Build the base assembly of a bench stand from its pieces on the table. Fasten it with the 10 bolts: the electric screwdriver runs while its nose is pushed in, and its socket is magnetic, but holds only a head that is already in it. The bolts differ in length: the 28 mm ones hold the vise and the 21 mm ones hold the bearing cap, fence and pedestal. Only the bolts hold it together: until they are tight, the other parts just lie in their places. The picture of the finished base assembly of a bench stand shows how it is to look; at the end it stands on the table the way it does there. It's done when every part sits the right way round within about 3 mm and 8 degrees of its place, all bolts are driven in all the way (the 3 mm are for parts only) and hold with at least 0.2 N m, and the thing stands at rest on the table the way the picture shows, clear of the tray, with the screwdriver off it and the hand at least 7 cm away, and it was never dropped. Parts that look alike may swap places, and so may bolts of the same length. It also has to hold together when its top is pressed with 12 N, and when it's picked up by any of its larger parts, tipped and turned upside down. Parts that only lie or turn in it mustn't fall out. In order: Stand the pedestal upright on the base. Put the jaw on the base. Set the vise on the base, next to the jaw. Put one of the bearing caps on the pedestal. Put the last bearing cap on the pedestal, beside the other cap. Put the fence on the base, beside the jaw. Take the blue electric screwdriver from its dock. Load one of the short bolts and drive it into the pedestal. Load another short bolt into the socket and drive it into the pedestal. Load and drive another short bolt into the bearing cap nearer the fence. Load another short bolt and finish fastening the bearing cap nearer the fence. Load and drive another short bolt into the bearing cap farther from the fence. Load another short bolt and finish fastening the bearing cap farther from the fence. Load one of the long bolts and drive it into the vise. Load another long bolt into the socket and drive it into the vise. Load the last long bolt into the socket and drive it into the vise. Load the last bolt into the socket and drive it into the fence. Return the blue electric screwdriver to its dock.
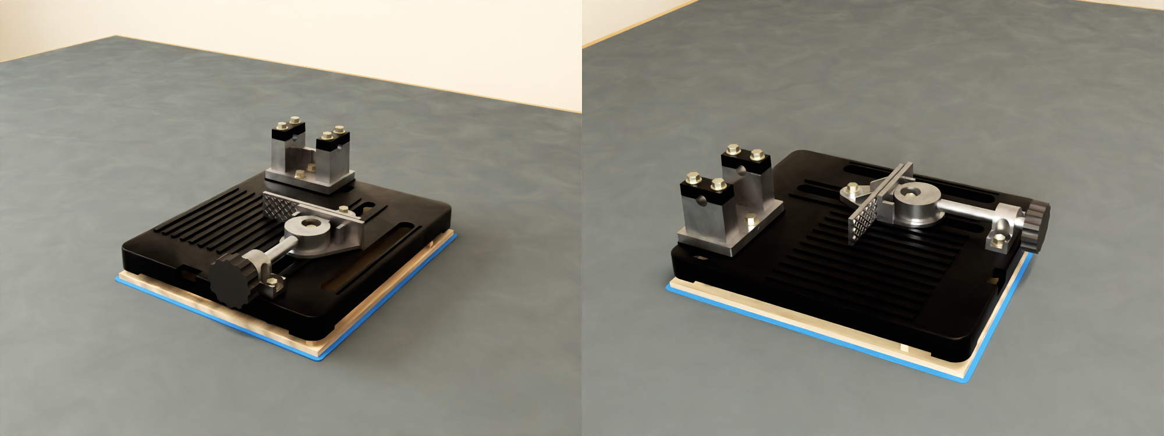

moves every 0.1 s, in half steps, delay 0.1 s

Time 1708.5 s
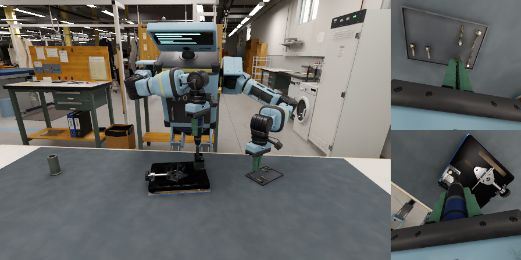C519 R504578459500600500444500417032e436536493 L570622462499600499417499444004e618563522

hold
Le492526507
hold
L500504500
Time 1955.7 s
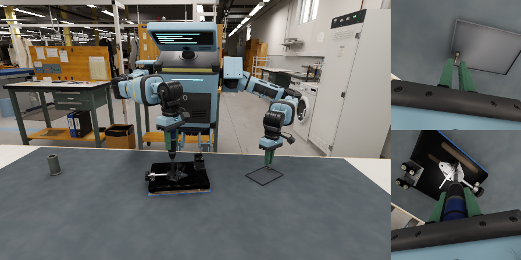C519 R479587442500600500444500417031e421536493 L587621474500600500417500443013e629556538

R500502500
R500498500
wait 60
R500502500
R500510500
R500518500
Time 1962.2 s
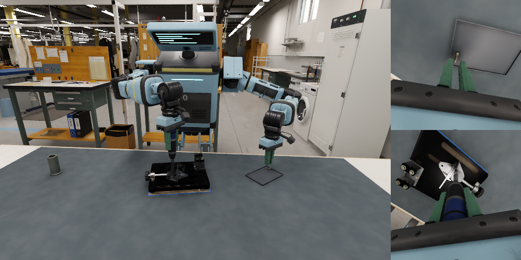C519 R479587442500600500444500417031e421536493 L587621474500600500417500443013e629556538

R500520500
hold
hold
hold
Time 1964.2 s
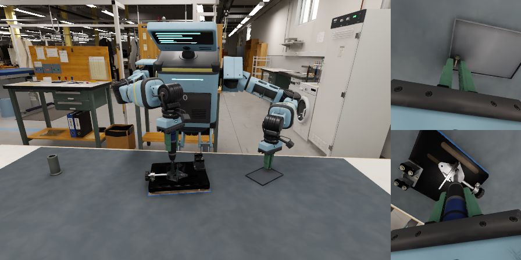C519 R479588442500600500444500417031e422541493 L587626474500600500416500445013e629558538

R500512500 L494502496
L496502495
L499504496
L499504498
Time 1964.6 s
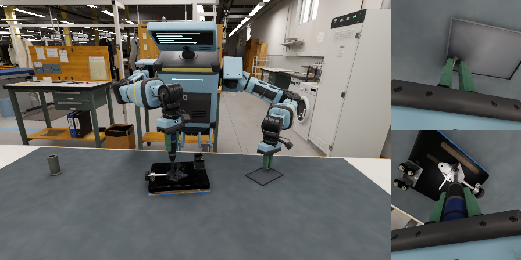C519 R479589442500600500444500417031e422541493 L586626473500600500416500445013e628559537

L500506500
L500506500
R500512500 L500506500
hold
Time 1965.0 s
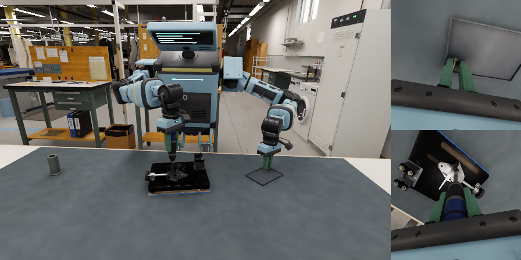C519 R479589442500600500444500417031e422541493 L586627474500600500416500445013e628560537

hold
hold
Le496518508
R500512500
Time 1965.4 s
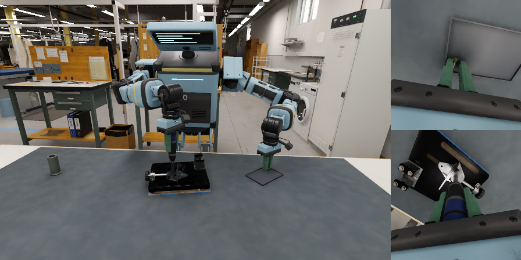C519 R479589442500600500444500417031e422541493 L586627473500600500416500445013e628560537

hold
hold
hold
L500502500500500500487
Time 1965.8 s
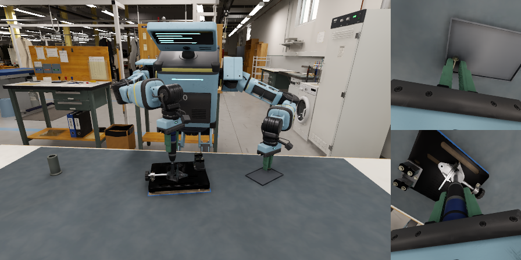C519 R479589442500600500444500417031e422541493 L586627473500600499416500445013e627562538

hold
hold
R500512500
L499498498
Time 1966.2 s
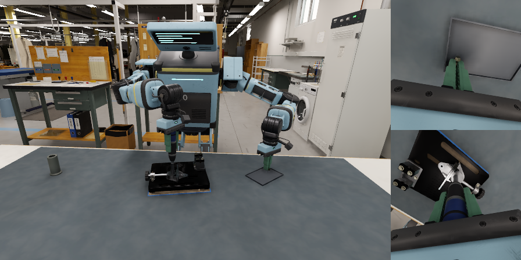C519 R479589442500600500444500417031e422541493 L586627474500600499416500445004e627562538

L499486498
L499474498
L502470499
L500476500
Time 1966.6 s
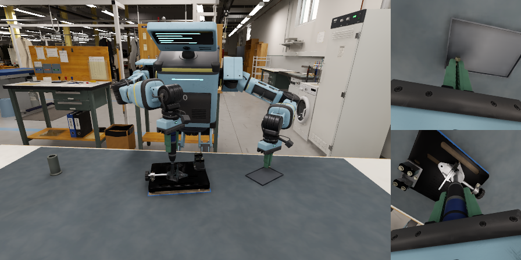C519 R479589442500600500444500417031e422541493 L586624474500600499416500445004e627561538

L499486498
hold
hold
hold
Le497510505
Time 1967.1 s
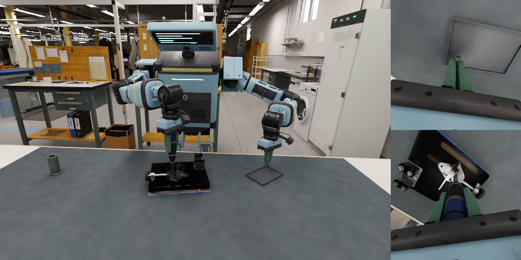C519 R479589442500600500444500417031e422541493 L586621473500600499416500445004e628560538

hold
hold
hold
hold
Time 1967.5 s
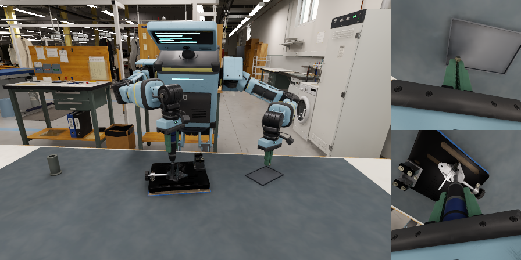C519 R479589442500600500444500417031e422541493 L586621473500600499416500445004e627561538

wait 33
R500504500 L496492501499506504500
R500496500 L488480502499516511500
R500486500 L473470502498528520500
R500476500 L461466504496540527500
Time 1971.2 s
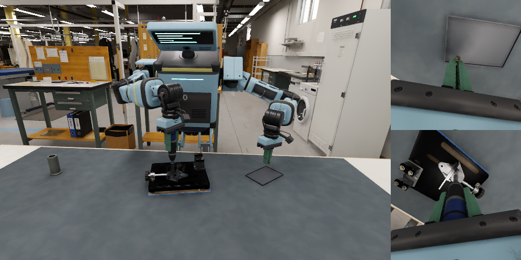C519 R479588442500600500444500417031e422541493 L584618474495600499412495452004e628560539

R506452506 L452470507491548532500
R514436517 L444474509488550535500
R529430533 L440480509484550536500
R546432546 L437482507482550535500
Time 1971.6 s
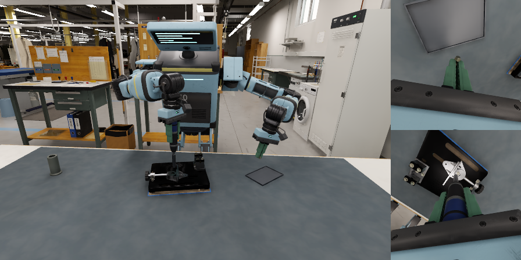C519 R481578445500600500444500417031e422537493 L573612475471596498405471487004e630557541

R560440556e522454497 L437486507478550536500
R564450562e525450498 L435486506474548536500
R565458565e528450502 L435488508472546536500
R570464568e535456504 L435486506469544535500
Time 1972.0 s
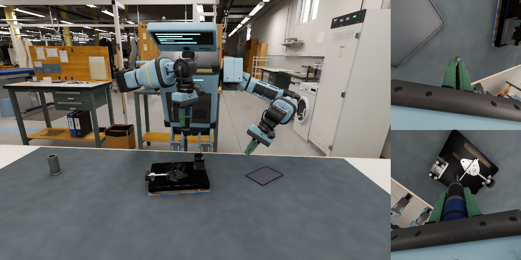C519 R493566457500600500444500417031e426529492 L559609477447584498418449527004e630559543

R568476569 L435490508465542534500
R569484570 L433490509461540536500
R566496567 L433490509459538536500
R561512560 L433492509459534536500
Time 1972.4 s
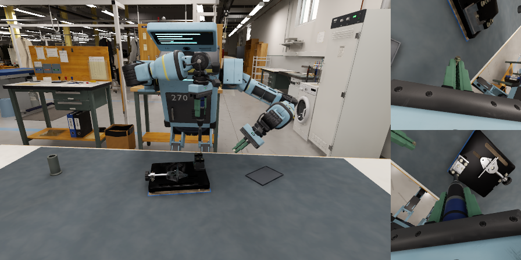C519 R508561472500600500444500417031e435522493 L545606479426567497447444564004e628565544

R548522546 L435492506457530535500
R530524528 L437492506454528534500
R512518513e509504501 L437492507450526535500
L435494508450522535500
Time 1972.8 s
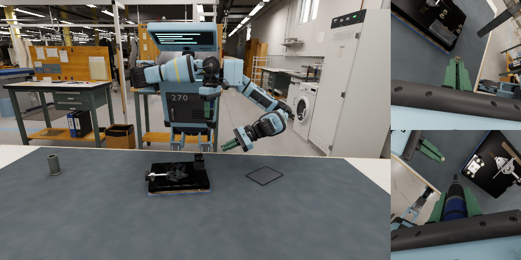C519 R517566480500600500444500417031e442524494 L531605480411545498477460589004e622577546

R500498500 L437494507450518533500
L442496508453514532500
L454496506462510525500
L465500503474506517500
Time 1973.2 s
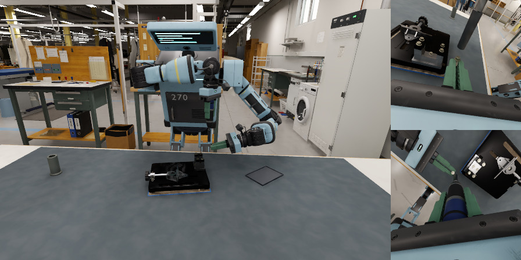C519 R517566480500600500444500417031e442524494 L519603482402521498496490599004e611590550

L479498500484504509500
L492500501
hold
hold
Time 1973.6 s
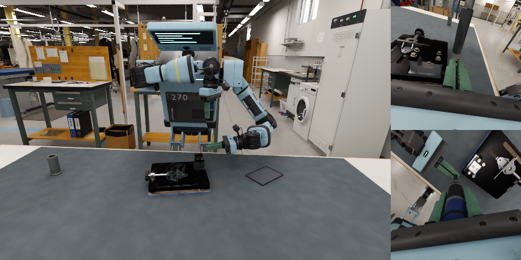C519 R517566480500600500444500417031e443524494 L515603482401515498498500600004e606595550

hold
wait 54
R497502503
R494508506
R492512507
